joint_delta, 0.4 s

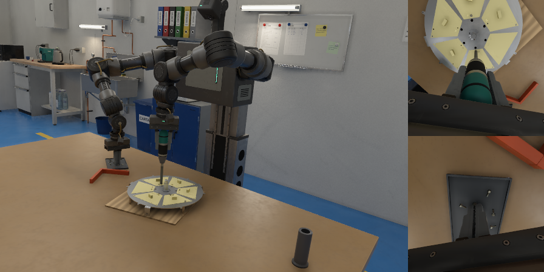R joints 78 36 -123 107 -53 -20 -98, 410 -274 775, -1 0 -100, 97 -25 -1, 2. L joints 102 11 -116 106 -64 5 49, 473 90 961, 1 0 -100, 71 -71 1, 36. Torso joints 793. Base. Camera 1362 953 1353, -77 -58 -26, -61 79 7

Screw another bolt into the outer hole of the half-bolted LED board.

R512503503515488503512498 L505502503504498504501464 B500500500
